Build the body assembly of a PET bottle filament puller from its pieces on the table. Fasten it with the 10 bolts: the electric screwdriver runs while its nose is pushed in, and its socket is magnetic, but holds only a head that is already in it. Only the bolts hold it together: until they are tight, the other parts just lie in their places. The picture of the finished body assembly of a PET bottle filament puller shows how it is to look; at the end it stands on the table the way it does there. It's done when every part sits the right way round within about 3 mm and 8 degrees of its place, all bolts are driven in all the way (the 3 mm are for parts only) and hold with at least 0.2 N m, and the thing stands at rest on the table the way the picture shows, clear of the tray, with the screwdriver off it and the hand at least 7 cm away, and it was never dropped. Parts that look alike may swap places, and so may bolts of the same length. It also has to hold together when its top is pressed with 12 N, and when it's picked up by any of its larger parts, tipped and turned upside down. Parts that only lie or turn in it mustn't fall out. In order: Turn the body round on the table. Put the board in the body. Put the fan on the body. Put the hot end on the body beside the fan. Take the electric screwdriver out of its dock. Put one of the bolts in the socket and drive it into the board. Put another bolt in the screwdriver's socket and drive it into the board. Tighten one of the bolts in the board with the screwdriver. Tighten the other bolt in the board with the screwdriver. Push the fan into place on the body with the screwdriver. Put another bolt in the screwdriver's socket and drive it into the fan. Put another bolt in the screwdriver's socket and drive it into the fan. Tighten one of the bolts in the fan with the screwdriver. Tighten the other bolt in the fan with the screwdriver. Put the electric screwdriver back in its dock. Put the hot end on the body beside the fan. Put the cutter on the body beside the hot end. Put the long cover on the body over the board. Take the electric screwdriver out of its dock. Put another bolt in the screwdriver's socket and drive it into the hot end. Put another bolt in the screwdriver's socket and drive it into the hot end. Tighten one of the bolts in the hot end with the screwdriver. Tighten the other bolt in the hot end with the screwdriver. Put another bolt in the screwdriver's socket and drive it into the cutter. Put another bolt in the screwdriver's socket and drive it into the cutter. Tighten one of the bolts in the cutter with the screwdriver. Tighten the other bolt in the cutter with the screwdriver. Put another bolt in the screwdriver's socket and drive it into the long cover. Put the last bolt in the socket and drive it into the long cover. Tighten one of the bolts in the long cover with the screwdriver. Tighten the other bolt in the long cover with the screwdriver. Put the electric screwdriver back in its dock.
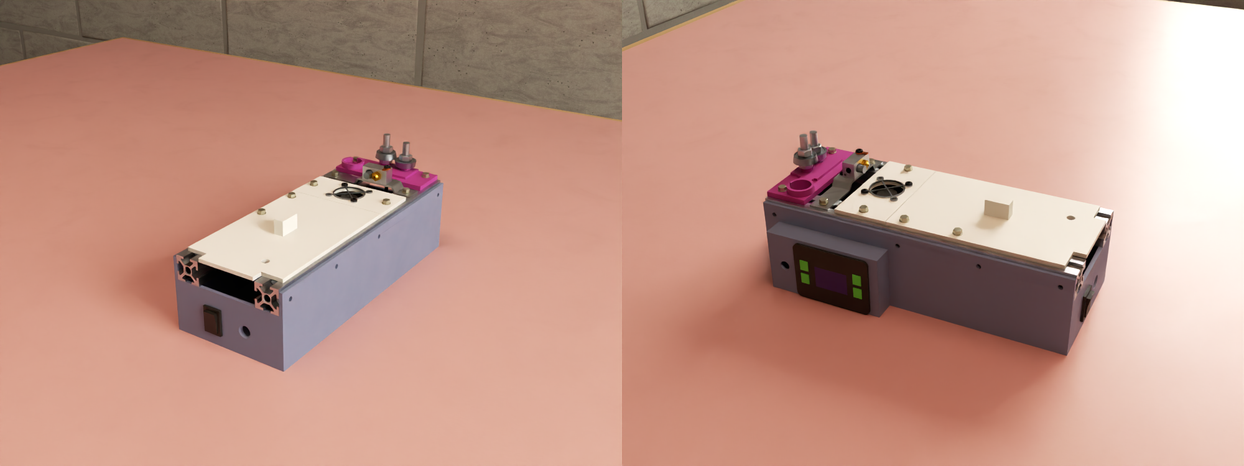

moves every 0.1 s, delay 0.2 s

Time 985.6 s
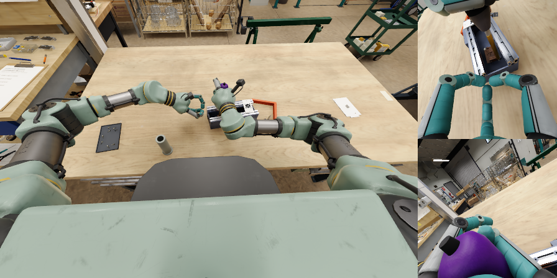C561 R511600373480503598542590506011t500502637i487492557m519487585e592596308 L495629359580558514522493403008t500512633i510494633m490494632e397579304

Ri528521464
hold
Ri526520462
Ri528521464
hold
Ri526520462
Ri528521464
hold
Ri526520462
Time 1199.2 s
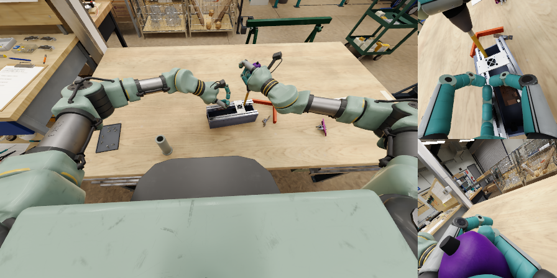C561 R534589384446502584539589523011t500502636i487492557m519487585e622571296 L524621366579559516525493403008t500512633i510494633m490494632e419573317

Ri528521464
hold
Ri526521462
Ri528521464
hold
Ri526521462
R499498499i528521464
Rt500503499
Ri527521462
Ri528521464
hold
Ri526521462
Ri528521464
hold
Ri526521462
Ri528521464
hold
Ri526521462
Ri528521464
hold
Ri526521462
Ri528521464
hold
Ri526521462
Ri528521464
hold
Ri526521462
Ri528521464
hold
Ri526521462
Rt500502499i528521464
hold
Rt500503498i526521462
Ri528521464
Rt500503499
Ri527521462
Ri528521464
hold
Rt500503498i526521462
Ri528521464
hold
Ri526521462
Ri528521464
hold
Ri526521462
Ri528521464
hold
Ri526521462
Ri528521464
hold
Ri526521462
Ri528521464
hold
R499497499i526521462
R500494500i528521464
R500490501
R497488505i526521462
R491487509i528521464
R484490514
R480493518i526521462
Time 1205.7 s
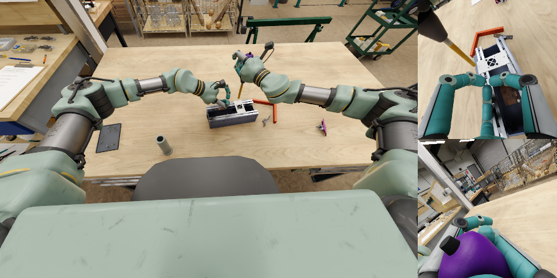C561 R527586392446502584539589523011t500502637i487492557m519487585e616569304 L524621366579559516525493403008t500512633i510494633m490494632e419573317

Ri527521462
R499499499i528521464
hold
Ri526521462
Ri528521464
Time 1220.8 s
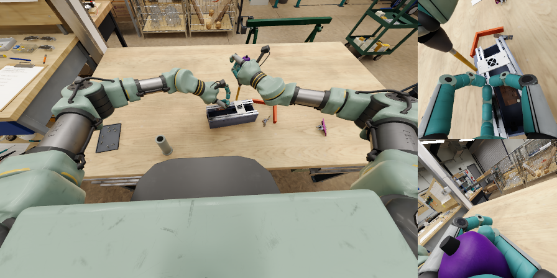C561 R525589392446502584539589522011t500502637i486492557m519487585e614571304 L524621365580559516525493403008t500512633i510494633m490494632e419573317

R500498496t500504498i528521464
Rt500503498
Ri526521462
Ri528521464
hold
Ri526521462
Ri528521464
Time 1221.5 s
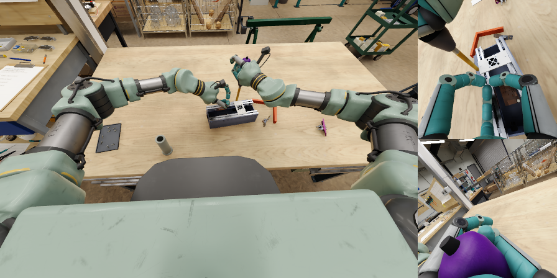C561 R525589391446502584539589523011t500502636i486492557m519487585e615572303 L524621365580559516525493403008t500512633i510494633m490494632e419573317

hold
Ri526521462
Ri528521464
hold
Ri526521462
Ri528521464
hold
Ri526521462
Ri528521464
hold
Ri526521462
Ri528521464
hold
Ri527521462
Ri528521464
hold
Ri526521462
Ri528521464
hold
Ri526521462
Ri528521464
hold
Ri526521462
Ri528521464
hold
Ri526521462
Ri528521464
hold
Ri526521462
Ri528521464
hold
Ri526521462
Ri528521464
hold
Ri527521462
Ri528521464
hold
Ri526521462
Ri528521464
hold
Ri526521462
Ri528521464
hold
Ri526521462
Ri528521464
hold
Ri526521462
Ri528521464
hold
Ri526521462
Ri528521464
hold
Ri526521462
Ri528521464
hold
Ri527521462
R500497498i528521464
hold
R500496499i526521462
R500497499i528521464
Re498496503
Ri526521462
Ri528521464
hold
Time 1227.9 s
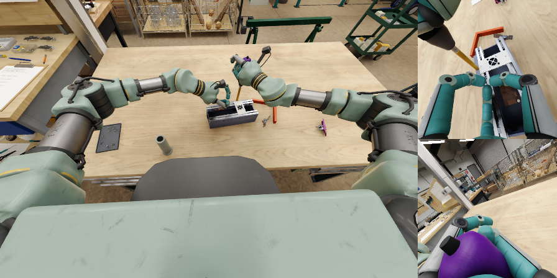C561 R526588391446502584539589522011t500502636i487492557m519487585e615571303 L524621365580559516525493403008t500512633i510494633m490494632e419573317

Ri526521462
R499498498i528521464
hold
Ri526521462
Ri528521464
hold
Ri526521462
Ri528521464
hold
Ri526521462
Ri528521464
hold
Ri527521462
Ri528521464
hold
Ri526521462
Ri528521464
hold
R499498498i526521462
R499498497i528521464
hold
R499498497i526521462
R499498497i528521464
R499498497
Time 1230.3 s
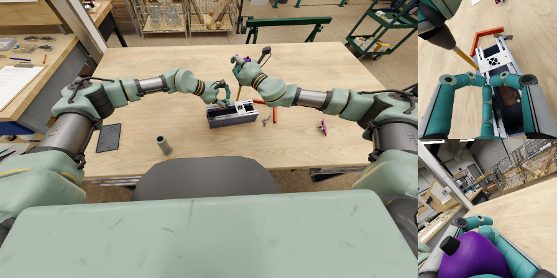C561 R526588390446502584539589523011t500502636i487492557m519487585e615571303 L524621365580559516525493403008t500512633i510494633m490494632e419573317

R499498497i526521462
Ri528521464
hold
Ri526521462
Ri528521464
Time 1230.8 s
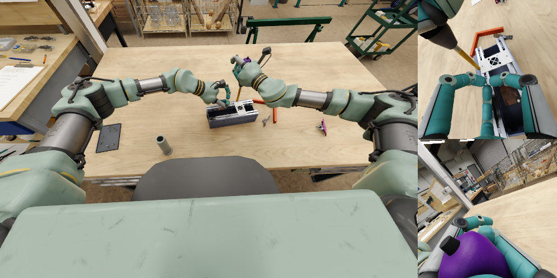C561 R526588390446502584539589523011t500502636i487492557m519487585e615571303 L524621365580559516525493403008t500512633i510494633m490494632e419573317

hold
Ri527521462
Ri528521464
hold
Ri526521462
Ri528521464
hold
Ri526521462
Ri528521464
hold
Ri526521462
Ri528521464
hold
Ri526521462
Ri528521464
hold
Ri526521462
Ri528521464
hold
Ri526521462
Ri528521464
hold
Ri527521462
Rt500502499i528521464
hold
Ri526521462
Ri528521464
hold
Ri526521462
Ri528521464
hold
Ri527521462
Ri528521464
hold
Ri526521462
Ri528521464
Rt500503499
Ri527521462
Ri528521464
hold
Ri526521462
Ri528521464
hold
Ri526521462
Ri528521464
hold
Ri526521462
Ri528521464
hold
Ri526521462
Ri528521464
hold
Ri526521462
Ri528521464
hold
Ri526521462
Ri528521464
hold
Ri526521462
Ri528521464
hold
Ri526521462
Ri528521464
Rt500502499
Ri526521462
R499496499t500503498i528521464
R499494501t500503499
R499487501i526521462
R498481500i528521464
R498475499t500503498
R499472499i526521462
R499474499i528521464
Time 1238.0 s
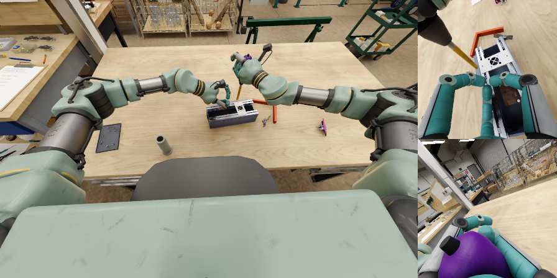C561 R526585390446502584539589523011t500502638i486492557m519487585e616568304 L524621365579559516525493403008t500512633i510494633m490494632e419573317

R499480499
R499488499i526521462
Ri528521464
hold
Ri526521462
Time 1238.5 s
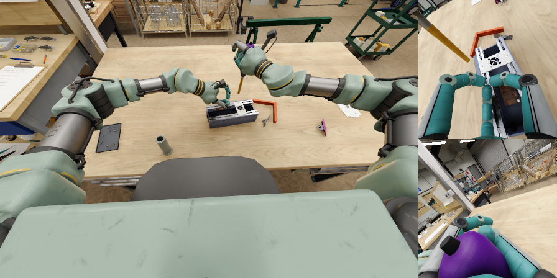C561 R525576390446502584539589523011t500502637i486492557m519487585e616562304 L524621366580559516525493403008t500512633i510494633m490494632e419573317

Ri528521464
hold
Ri527521462
Ri528521464
hold
Ri526521462
Ri528521464
hold
Ri526521462
Ri528521464
hold
Ri526521462
Ri528521464
hold
Ri526521462
Ri528521464
hold
Ri526521462
Ri528521464
hold
Ri526521462
Ri528521464
hold
Ri526521462
Ri528521464
hold
Ri527521462
Ri528521464
hold
Ri526521462
Ri528521464
hold
Ri526521462
Ri528521464
hold
Ri526521462
Ri528521464
hold
Ri526521462
Ri528521464
hold
Ri526521462
Ri528521464
Lt500501500i501500500m499499500
R493495498i526521462 L492498497500500501500
R483492498i528521464 L482497494499500503500i502499500m498499500
R469487497 L468496492498499505500t500502500i502499500m498499500
R457484496i526521462 L456495489497498507500t500501500
R449480495i528521464 L448495488496498509500t500502500i502499500m498499500
